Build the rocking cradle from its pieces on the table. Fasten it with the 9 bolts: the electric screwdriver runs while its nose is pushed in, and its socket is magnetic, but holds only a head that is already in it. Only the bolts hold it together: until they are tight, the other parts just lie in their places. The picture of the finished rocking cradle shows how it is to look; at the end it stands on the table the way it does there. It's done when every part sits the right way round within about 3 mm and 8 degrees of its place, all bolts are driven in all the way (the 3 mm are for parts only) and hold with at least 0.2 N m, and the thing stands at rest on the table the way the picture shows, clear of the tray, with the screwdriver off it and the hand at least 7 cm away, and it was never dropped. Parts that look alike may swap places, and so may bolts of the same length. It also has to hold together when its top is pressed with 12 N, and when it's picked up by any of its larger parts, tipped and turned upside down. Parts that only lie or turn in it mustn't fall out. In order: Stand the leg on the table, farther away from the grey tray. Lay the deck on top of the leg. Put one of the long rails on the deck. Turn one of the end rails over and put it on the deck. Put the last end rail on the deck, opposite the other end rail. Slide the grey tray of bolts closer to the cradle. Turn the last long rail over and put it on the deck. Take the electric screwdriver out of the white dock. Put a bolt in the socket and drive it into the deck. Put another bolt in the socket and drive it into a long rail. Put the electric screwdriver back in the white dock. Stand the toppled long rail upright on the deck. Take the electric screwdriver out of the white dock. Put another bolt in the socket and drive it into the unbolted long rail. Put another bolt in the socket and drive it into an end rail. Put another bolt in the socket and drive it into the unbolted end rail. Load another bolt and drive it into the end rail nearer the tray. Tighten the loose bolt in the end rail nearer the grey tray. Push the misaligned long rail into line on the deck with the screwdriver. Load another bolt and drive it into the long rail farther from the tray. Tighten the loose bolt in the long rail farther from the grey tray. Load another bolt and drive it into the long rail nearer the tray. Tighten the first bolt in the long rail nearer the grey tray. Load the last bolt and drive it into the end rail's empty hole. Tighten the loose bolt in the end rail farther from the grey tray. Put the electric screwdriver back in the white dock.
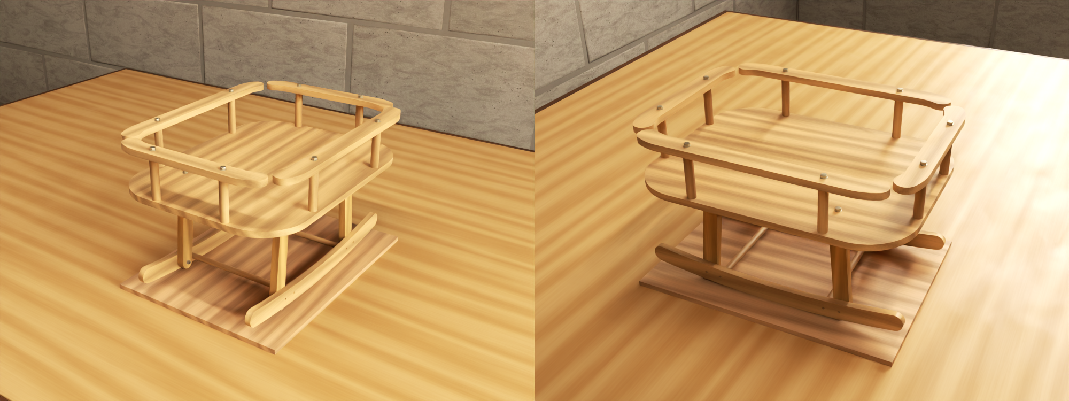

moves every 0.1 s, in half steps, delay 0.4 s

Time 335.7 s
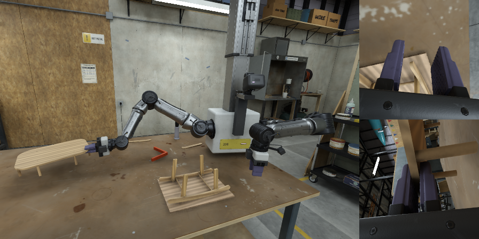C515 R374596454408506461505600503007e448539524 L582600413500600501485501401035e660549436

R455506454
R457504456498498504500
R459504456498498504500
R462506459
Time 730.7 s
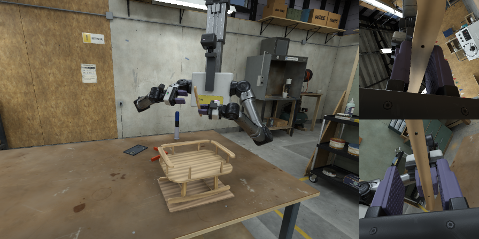C515 R506527476593501464474570434042e427553562 L526544486406502535476570433021e630589500

hold
R500494500 L500494500
R500486500 L500486500e503484497
R500474500e500474500 L500474500e504470499
R500466500e501464501 L500466500e501462501
R500458500e500456500 L500458500e501456501
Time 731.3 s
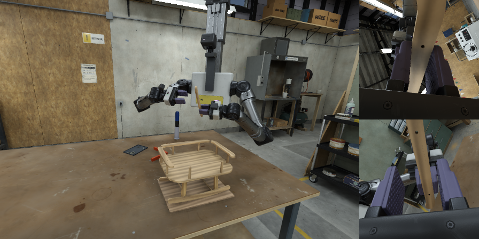C515 R506527476593501464474570434042e427553562 L527544486406502535476570433021e631589500

R500448500e500448500 L500448500e501448501
R500440500e500440500 L500440500e501440501
R500434500e501434501 L500434500e500432503
R500430500e503428503 L500430500e500424508
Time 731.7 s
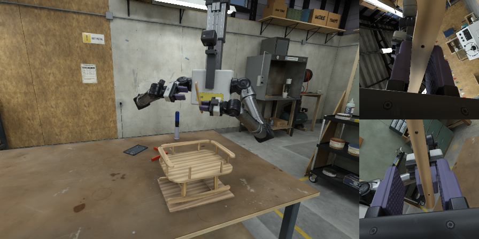C515 R506522476593501464474570434042e427548562 L527539486406502535476570433021e631583500

R500428500e506424503 L500428500e499418514
R499428499e508424506 L499426499e499412520
R497428500e512424508 L499426499e500408527
R500432500e515426511 L500430500e500406535
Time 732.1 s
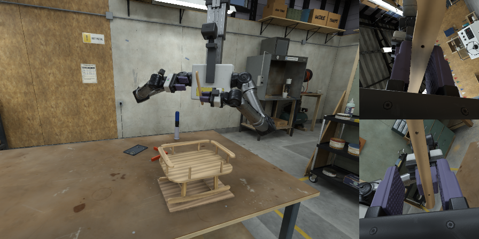C515 R506509476593501464474570434042e427536561 L527527486406502535476570433021e631572498

R500434500e518428511 L500434500e501408543
R500440500e519434512 L500440500e501410548
R500448500e521442514 L499446499e499414552
R501456501e523452514 L499456499e499422555
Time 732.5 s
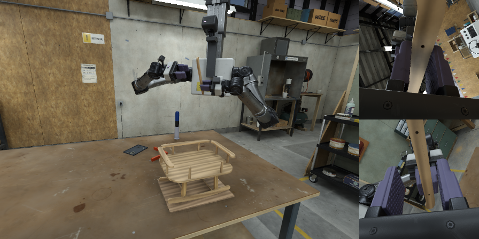C515 R506491476593501464474570434042e425520561 L527509486406502535476570433021e631558495

R500466500e523460514 L500466500e499430558
R500478500e523470514 L500476500e499442555
R500488500e521482514 L500486500e499454552
Re518490511 Le500466544
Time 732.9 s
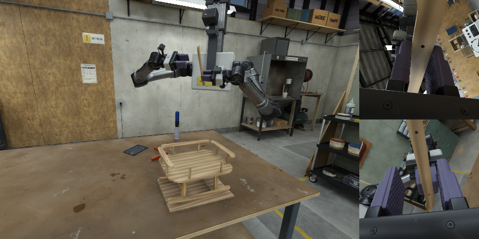C515 R506479476593501464474570434042e425507560 L527497486406502535476570433021e631546493

Re515496508 Le499476534
Le499484523
hold
hold
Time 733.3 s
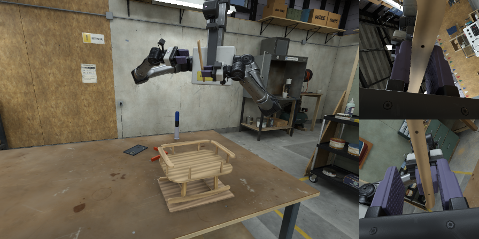C515 R506475476593501464474570434042e426501561 L527492486406502535476570433021e631539496

hold
B501501495
B503502484
B505504469
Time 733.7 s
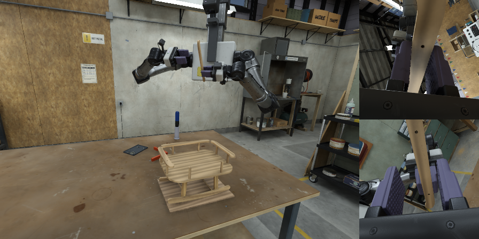C515 R506475476593501464474570434042e427501562 L527493486406502535476570433021e631536500

L497498500 B507507455
B509509443
B511511435
B511512429
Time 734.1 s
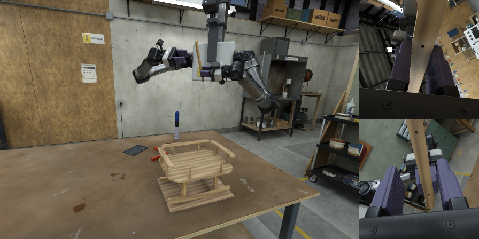C515 R502475477592501461472570435042e427501564 L524492486408502538474570434021e630536498

B510513427
B509513427
B509513431
B507512438
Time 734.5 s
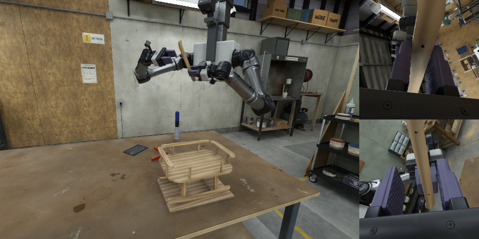C515 R485475484584501445460570441042e426501581 L508492490416502554463570439021e615536484

B505511448
B503508460
B502505474
B501502488
